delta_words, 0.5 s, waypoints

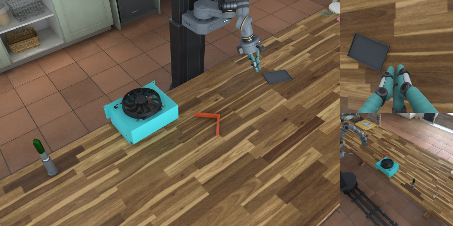R 450 1112 1389, 36 93 -11, -24 -2 -97, 9. Base. Camera 1205, -3 72 69, 100 4 0

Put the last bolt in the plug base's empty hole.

R left 106 up 34 near 8 tipnear 16 ccw 23 tipright 12 close 3
